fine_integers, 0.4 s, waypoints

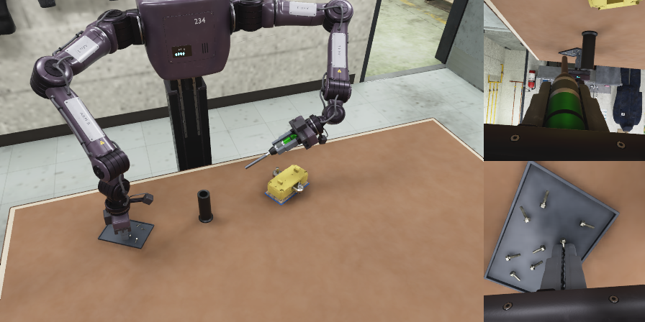R 512 -331 776, 0 -6 -100, 100 2 0, 2. L 435 203 933, -1 -90 -43, 100 -1 0, 29. Base. Camera 1359 -214 1736, -72 23 -65, 31 95 -1
51178,-33130,77559,21692,22115,-708,181,43528,20332,93331,15353,15302,-9687,2939,0,0,0

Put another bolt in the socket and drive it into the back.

50856,-32501,79559,21865,21974,-755,12,43718,20270,93331,15420,15334,-9607,0,1,24,0
